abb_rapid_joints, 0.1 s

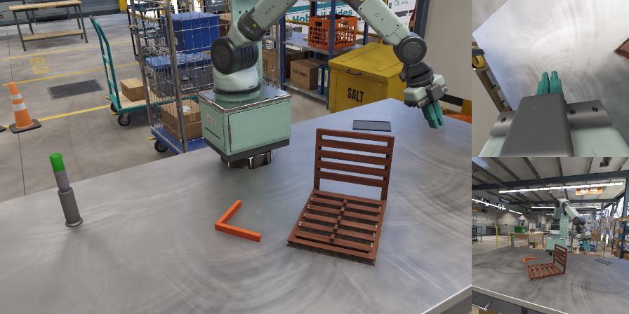R joints -17 43 23 95 -23 21 61, 497 324 219, 27 32 -91, -11 -93 -36, 6. Camera 1164 -625 656, -80 40 -44, 47 88 -6
MoveAbsJ [-16.8,43.3,23.4,95.4,-23.3,20.9,60.5], vmax, fine, tool0;
g_MoveTo 6.2;

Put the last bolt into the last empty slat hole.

MoveAbsJ [-13.8,42.7,20.6,95.8,-18.8,21.6,65.3], vmax, fine, tool0;
g_MoveTo 3.7;
